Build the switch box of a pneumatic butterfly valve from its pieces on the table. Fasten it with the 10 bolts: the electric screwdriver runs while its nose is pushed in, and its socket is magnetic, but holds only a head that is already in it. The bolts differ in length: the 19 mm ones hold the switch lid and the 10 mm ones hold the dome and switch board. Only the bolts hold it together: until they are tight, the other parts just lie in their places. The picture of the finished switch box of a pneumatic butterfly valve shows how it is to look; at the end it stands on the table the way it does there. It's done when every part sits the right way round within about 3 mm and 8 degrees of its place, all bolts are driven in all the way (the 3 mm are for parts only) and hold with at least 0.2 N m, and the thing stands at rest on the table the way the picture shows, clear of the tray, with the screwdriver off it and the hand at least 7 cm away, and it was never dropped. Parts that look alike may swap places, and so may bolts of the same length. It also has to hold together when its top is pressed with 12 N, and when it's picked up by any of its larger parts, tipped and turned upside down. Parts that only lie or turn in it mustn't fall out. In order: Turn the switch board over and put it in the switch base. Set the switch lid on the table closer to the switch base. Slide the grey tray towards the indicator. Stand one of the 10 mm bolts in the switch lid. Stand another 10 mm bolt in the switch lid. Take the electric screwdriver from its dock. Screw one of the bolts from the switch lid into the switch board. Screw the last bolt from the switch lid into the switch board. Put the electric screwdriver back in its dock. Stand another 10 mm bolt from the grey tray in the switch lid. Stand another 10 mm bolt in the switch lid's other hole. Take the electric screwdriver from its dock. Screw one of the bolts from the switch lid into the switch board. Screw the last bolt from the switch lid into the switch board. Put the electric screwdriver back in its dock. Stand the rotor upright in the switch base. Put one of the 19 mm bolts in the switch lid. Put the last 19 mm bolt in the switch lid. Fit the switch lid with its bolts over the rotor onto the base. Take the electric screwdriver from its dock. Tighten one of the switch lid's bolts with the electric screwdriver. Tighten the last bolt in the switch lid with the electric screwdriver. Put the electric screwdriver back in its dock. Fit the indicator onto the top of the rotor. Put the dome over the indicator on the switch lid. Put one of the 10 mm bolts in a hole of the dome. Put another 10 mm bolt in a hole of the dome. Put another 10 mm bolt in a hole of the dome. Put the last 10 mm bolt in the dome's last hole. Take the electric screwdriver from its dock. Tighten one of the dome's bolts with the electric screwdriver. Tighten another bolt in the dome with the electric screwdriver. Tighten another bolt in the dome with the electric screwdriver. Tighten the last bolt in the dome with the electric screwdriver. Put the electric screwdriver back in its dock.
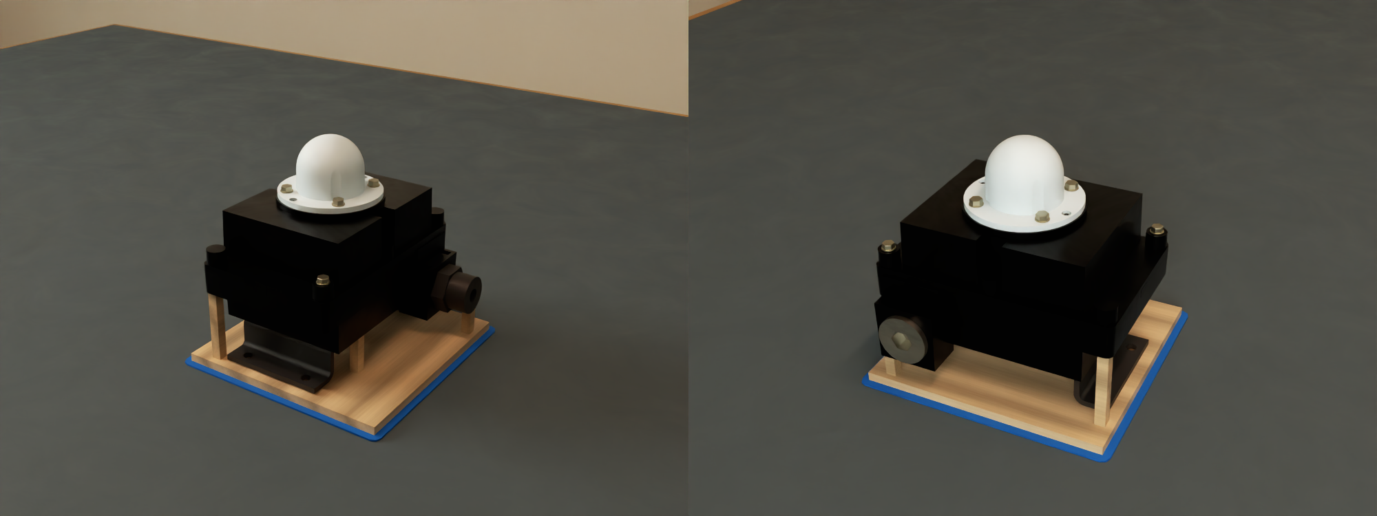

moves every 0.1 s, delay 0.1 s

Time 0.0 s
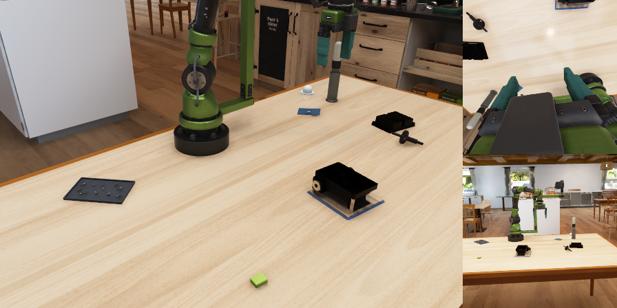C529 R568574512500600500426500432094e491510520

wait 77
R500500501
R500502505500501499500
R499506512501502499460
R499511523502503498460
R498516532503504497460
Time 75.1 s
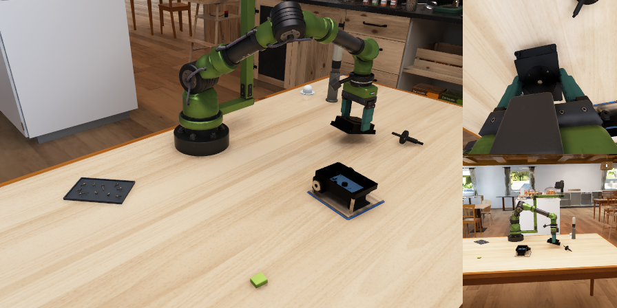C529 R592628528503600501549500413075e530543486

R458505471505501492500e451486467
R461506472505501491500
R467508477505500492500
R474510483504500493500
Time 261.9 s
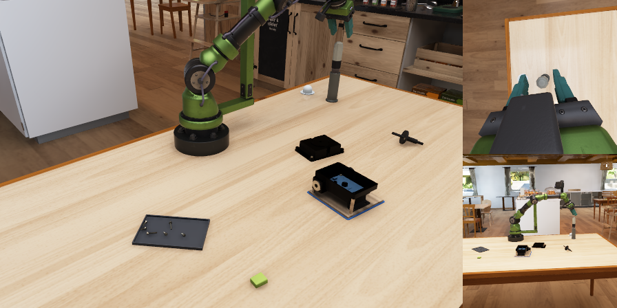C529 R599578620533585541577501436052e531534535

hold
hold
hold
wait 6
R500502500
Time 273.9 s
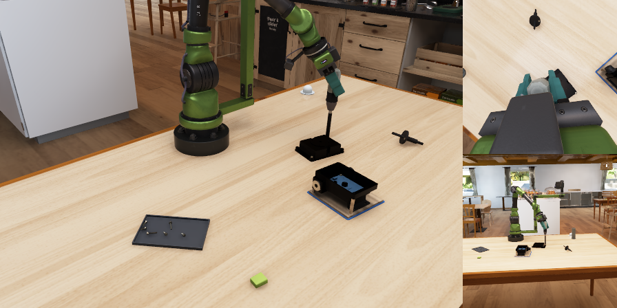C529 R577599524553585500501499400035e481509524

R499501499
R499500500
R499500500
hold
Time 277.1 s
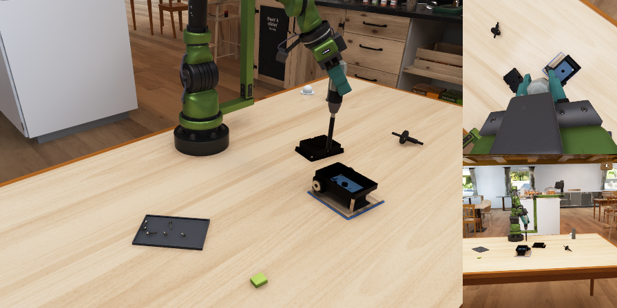C529 R565579468553585501501500400035e480509518

R493509468
R495513477
R497515488
R499514496
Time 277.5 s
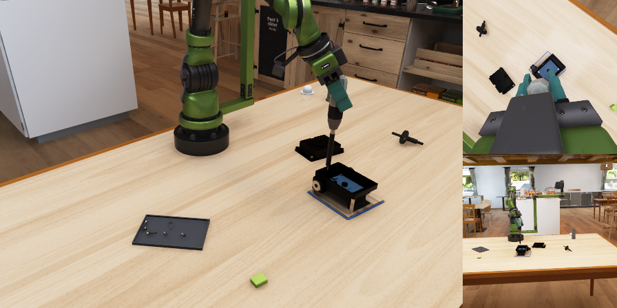C529 R563583454553585501501500400035e484510510

R499512500
R499509501
R499505500
hold
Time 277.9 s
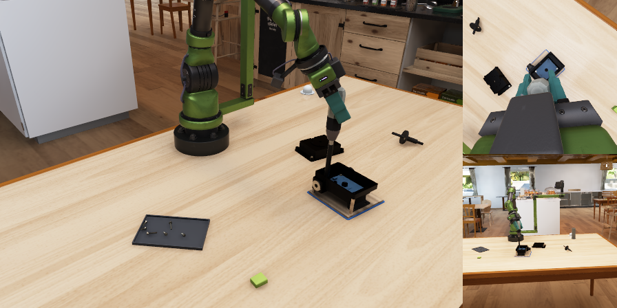C529 R562589453553585500501500400035e485511508

R500500500
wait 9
R500500500
R500501499
R500501500
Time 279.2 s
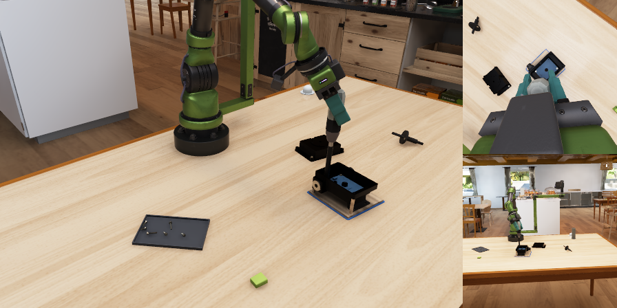C529 R562589453553585500501500400035e485511507

R500501500
R500501500
R500502500
hold
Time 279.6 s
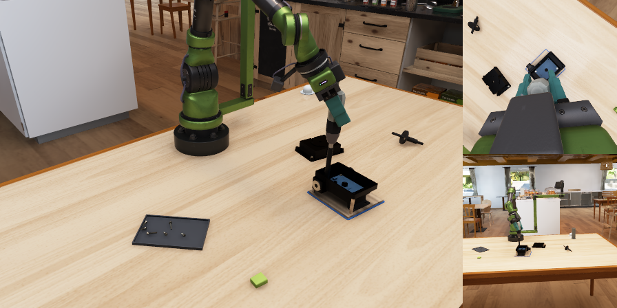C529 R562590453553585500501500400035e486511507

R500501500
hold
hold
hold
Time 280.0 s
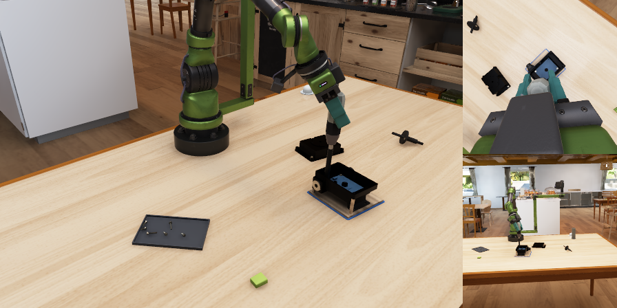C529 R562591453553585500501500400035e486511507

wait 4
R500500500
R500501500
R500502500
R500502500
R500504500
R500505500
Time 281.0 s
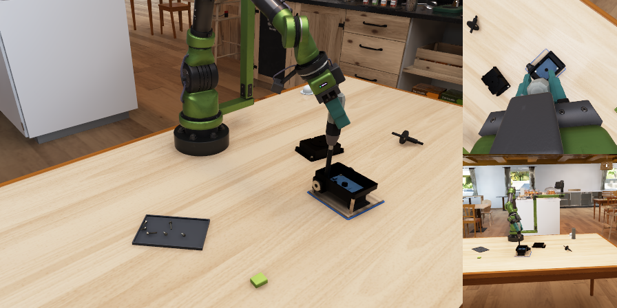C529 R562591453553585500501500400035e486511506

R500505500
R499506500
R499506500
hold
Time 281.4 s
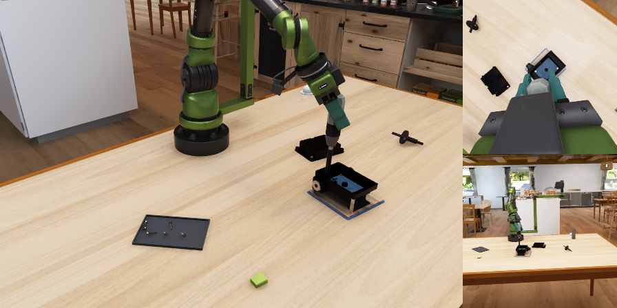C529 R562592453553585501501500400035e486511506

hold
hold
R500505500
hold
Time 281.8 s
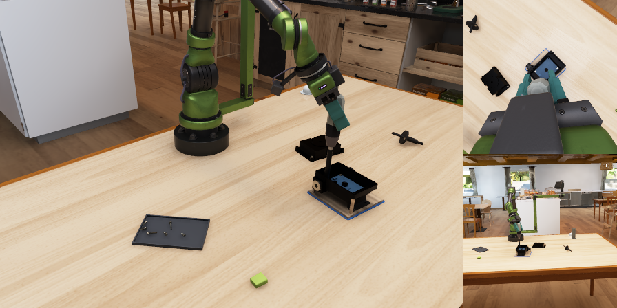C529 R562592452553585501501500400035e486511506

hold
hold
R500505500
hold
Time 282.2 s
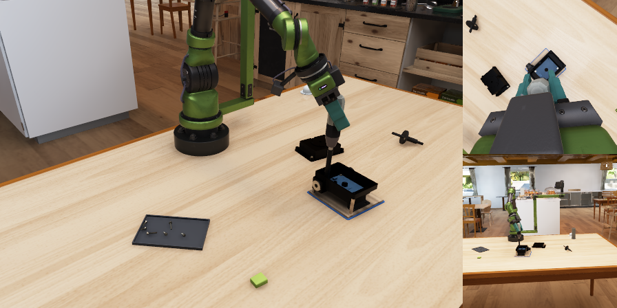C529 R562593452553585501501500400035e486511506

hold
hold
hold
hold
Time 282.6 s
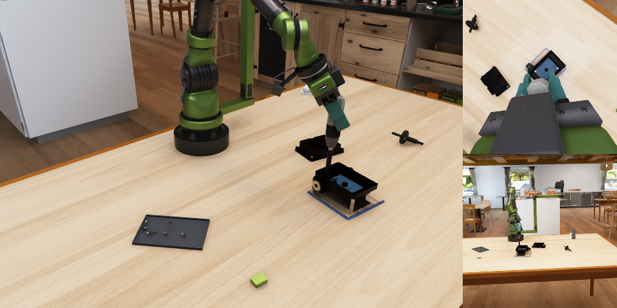C529 R562593452553585501501500400035e486511506

hold
hold
R499504500
hold
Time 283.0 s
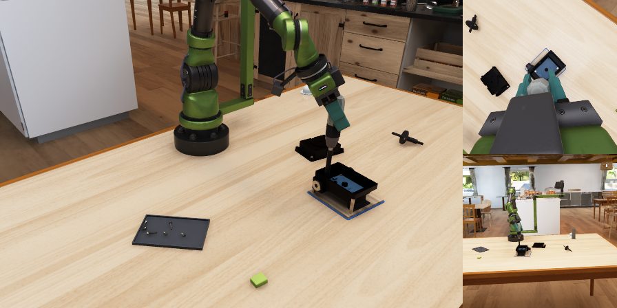C529 R562593452553585501501500400035e486511506

hold
hold
hold
hold
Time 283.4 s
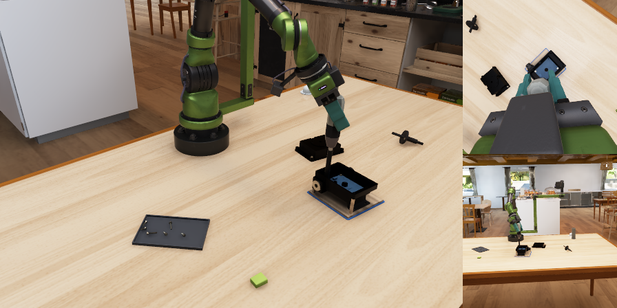C529 R562593452553585501501500400035e486511506

R500505500
hold
hold
hold
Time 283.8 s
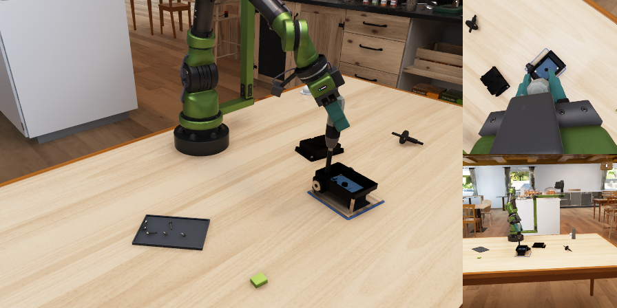C529 R562593452553585501501500400035e486511506

hold
hold
hold
hold
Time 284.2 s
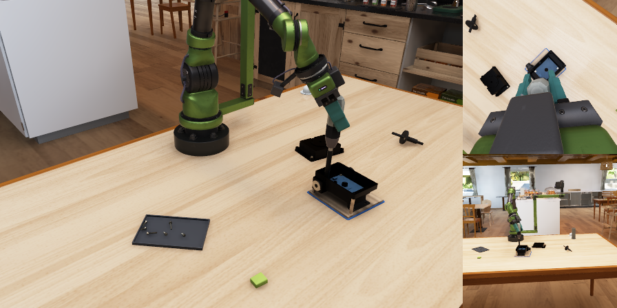C529 R562593452553585501501500400035e486511506

hold
hold
hold
hold
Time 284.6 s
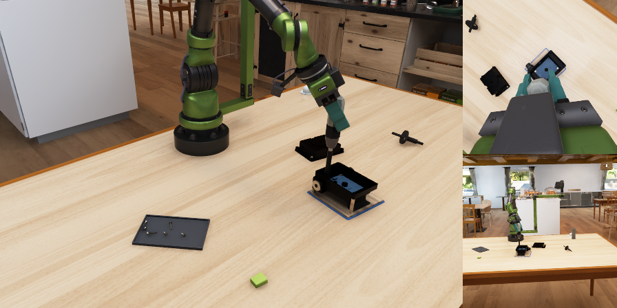C529 R562593452553585501501500400035e486511506

hold
R499505500
hold
R500503500
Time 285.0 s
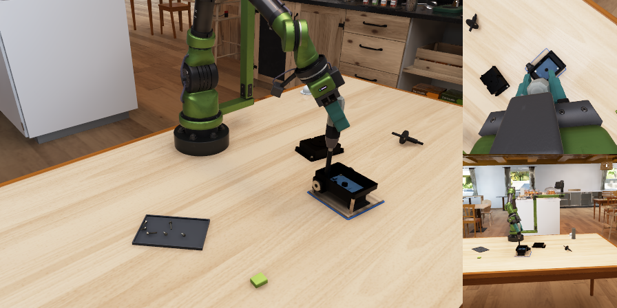C529 R562593452553585501501500400035e486511506

R500501500
R500500500
R500500500
R500500500
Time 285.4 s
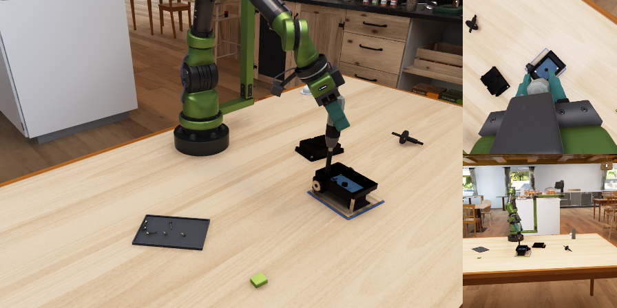C529 R562593452553585501501500400035e486511506

hold
hold
hold
hold
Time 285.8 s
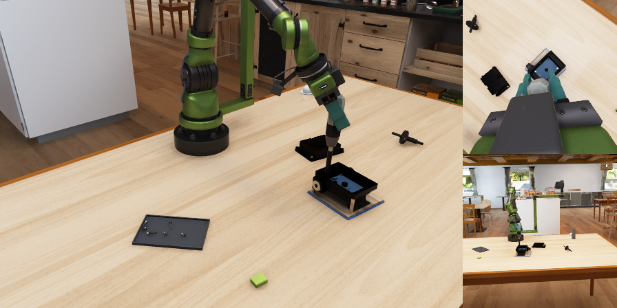C529 R562592452553585501501500400035e486511506

hold
hold
hold
R499499500
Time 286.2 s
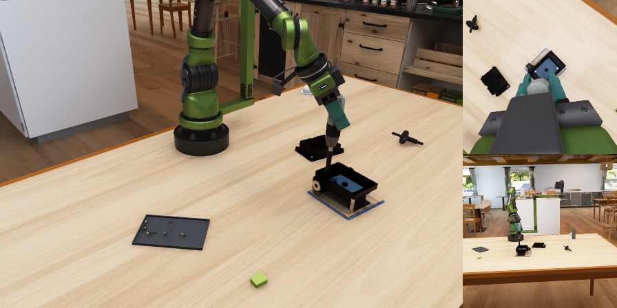C529 R562592452553585501501500400035e486511506

R499495500
R500489499500500500500
R500481501
R501477506
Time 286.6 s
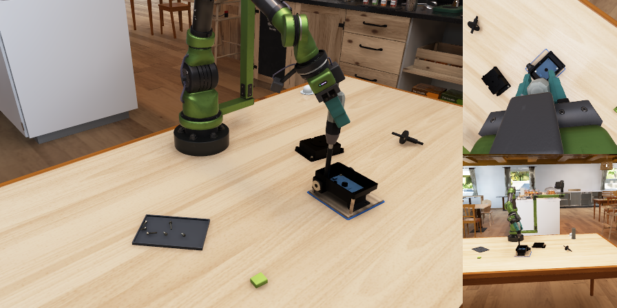C529 R562590452553585501501500400035e486511507

R500479513
R500485523
R499494534
R499503544
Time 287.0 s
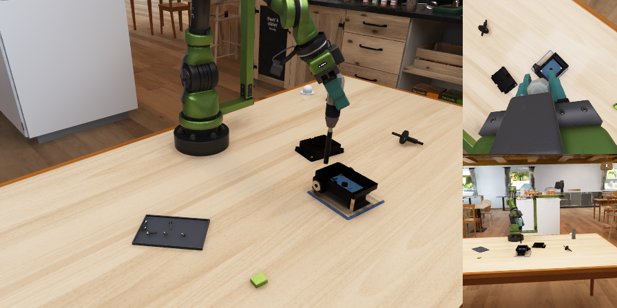C529 R562582460553585500501500400035e482510513

R499510549
R498514551
R497516548
R498519542e491502520
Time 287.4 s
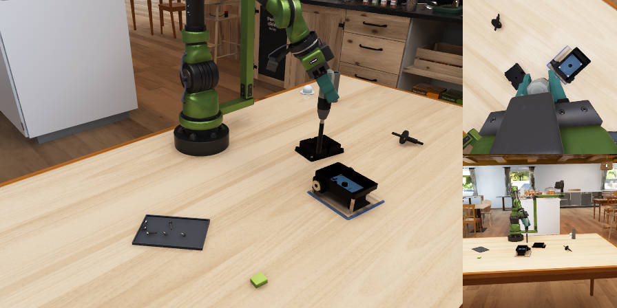C529 R561587481553585500501500400035e475509525

R499520534
R499519524
R500515516
R500510507
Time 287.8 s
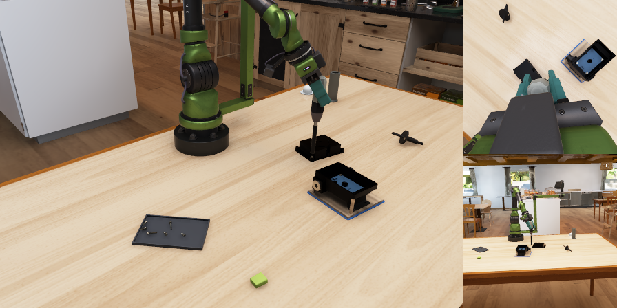C529 R561596494553585500501500400035e472510530

R500505503
R500502501
hold
hold
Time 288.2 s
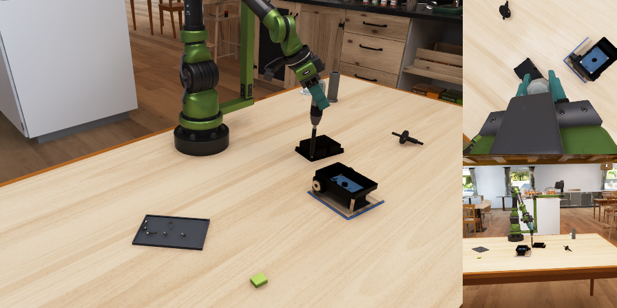C529 R561598495553585501501500400035e473510530

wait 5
R500500500
hold
hold
R501499500
R501500500
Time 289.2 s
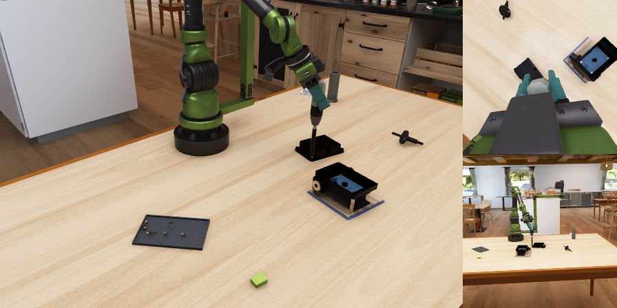C529 R561598495553585501501500400035e473510529

R501501500
R500502500
hold
R500502500
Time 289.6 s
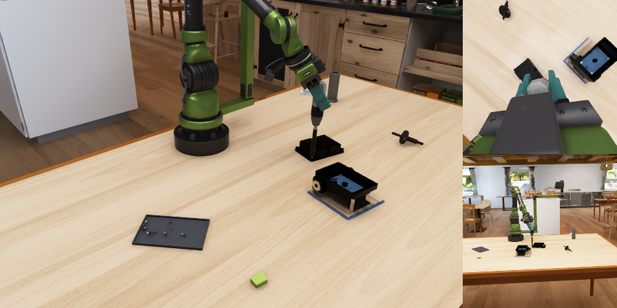C529 R561599495553585501501500400035e474510529

R500503500
R500504500
R500504500
hold
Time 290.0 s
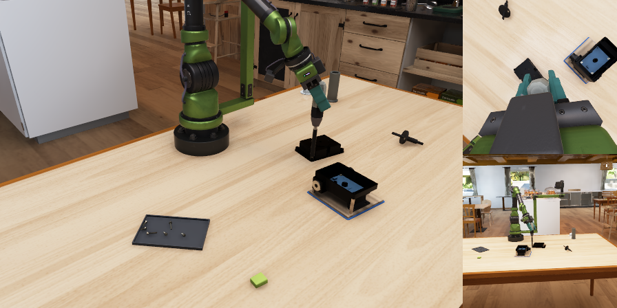C529 R561599495553585501501500400035e474509529

hold
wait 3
R499501500
R499500500
R499500501
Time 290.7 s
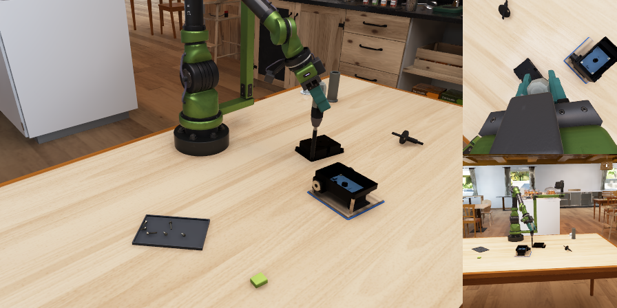C529 R561599495553585501501500400035e474509528

R500500501
hold
hold
hold
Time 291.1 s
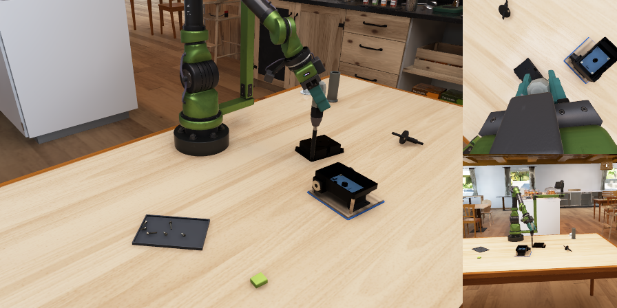C529 R561599495553585500501500400035e474510529

hold
hold
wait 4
R500499500
R499498500
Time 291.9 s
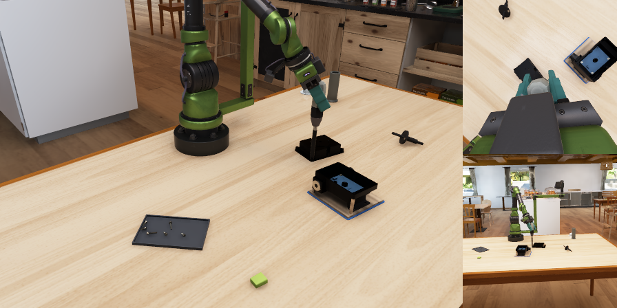C529 R561599495553585500501500400035e474510529

R500495500
R500493499
R500488499
R499483499
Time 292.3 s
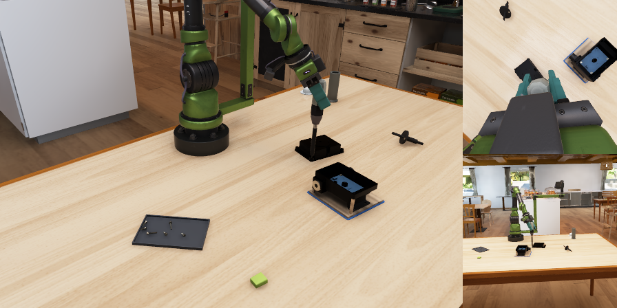C529 R561597495553585501501500400035e473510529

R501479495
R504477490
R509477481
R513479472
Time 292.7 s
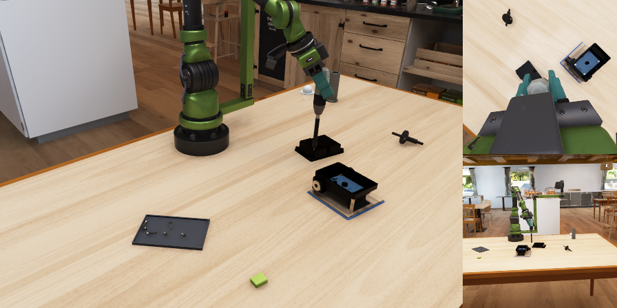C529 R562588492553585501501500400035e471510532

R516483464
R518487458
R519490455
R519492455
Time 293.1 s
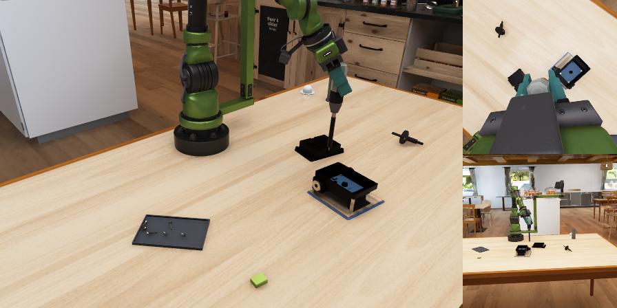C529 R570582476553585501501500400035e479509522

R520494454
R520496453
R518500457
R515505462
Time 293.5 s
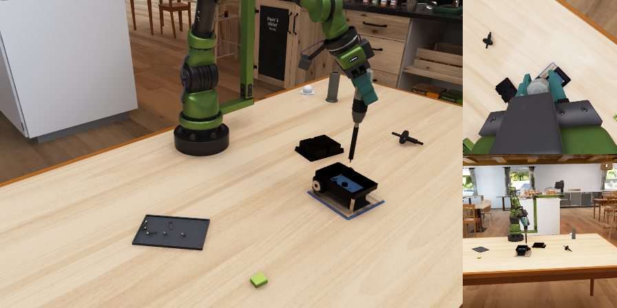C529 R578580456553585501501501400035e488512505

R511510471
R507514481
R504514491
R501513497
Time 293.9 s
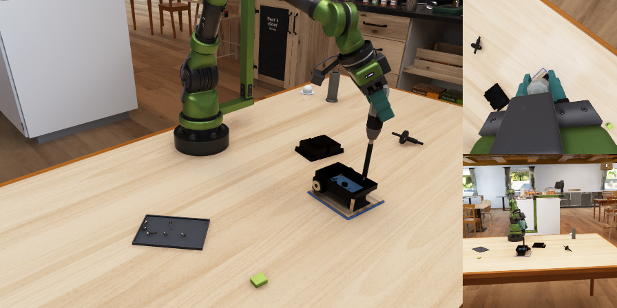C529 R583585445553585501501500400035e495516495

R500510500
R500507500
R500503500
R500501501
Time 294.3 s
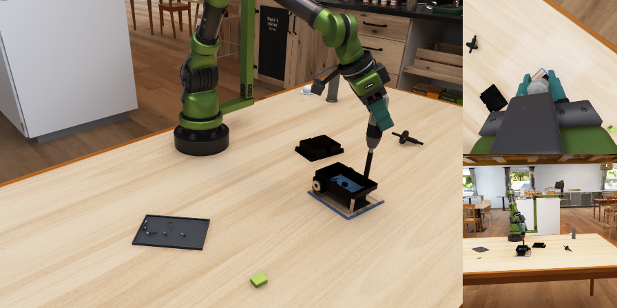C529 R583589445553585500501500400035e496517493

hold
hold
R500499500
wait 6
R500500500
hold
R501501501
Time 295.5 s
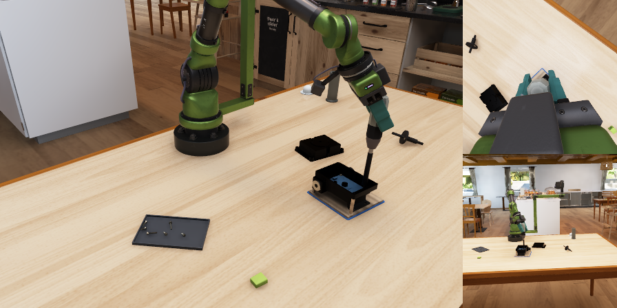C529 R583590445553585500501500400035e496517493

R501501500
R500502500
hold
R500501500
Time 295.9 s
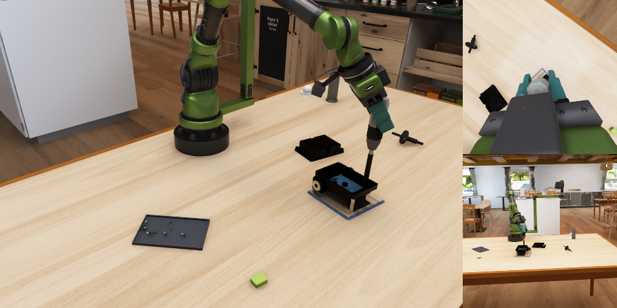C529 R583590445553585500501500400035e496517492

R500501500
hold
hold
hold
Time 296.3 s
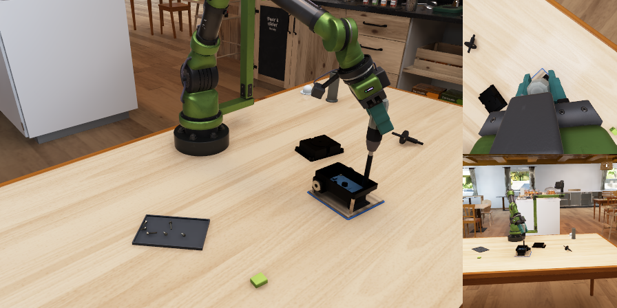C529 R583591445553585501501500400035e496517492

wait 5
R500500500
R500502500
R500503500
R500503500
R500505499
R500506499
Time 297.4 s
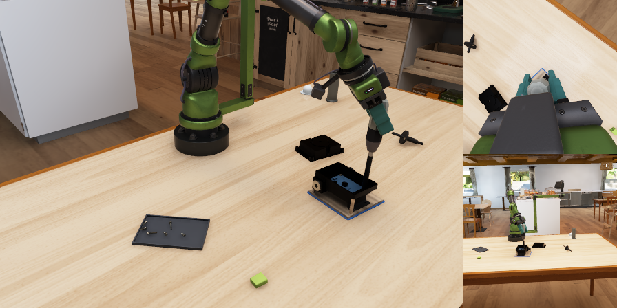C529 R583592445553585501501500400035e496518492

R500506500
hold
R499505500
hold
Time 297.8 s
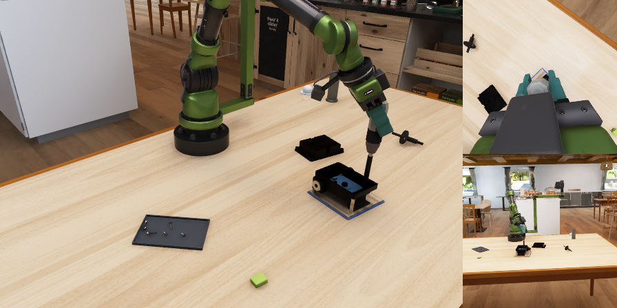C529 R583592445553585501501500400035e496518492

hold
R500505500
hold
hold
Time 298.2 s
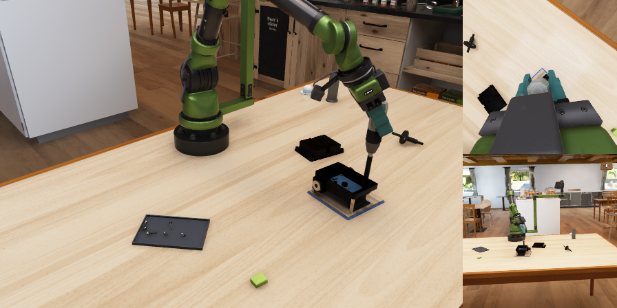C529 R583592445553585501501500400035e496518492

R500505500
hold
hold
hold
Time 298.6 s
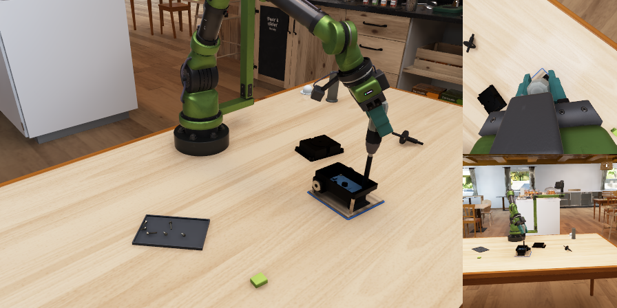C529 R583593445553585501501500400035e496518492

R500505500
hold
R500506500
hold
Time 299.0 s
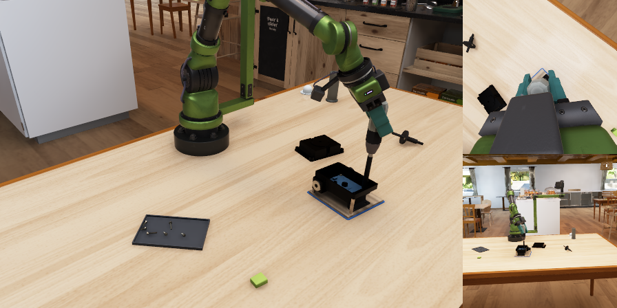C529 R583593445553585501501500400035e496518492

hold
hold
hold
hold
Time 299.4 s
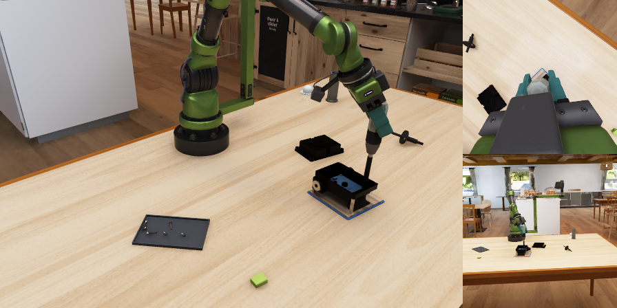C529 R583593445553585501501500400035e497518492

hold
hold
hold
hold
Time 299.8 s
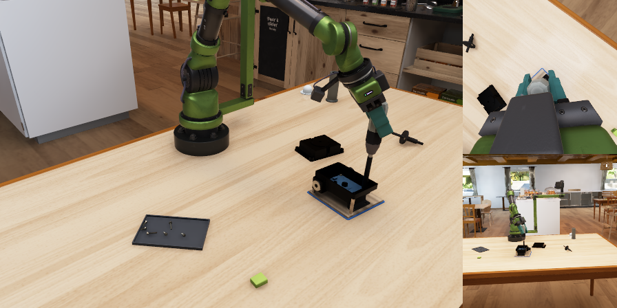C529 R583593445553585501501500400035e497518492

hold
hold
hold
hold
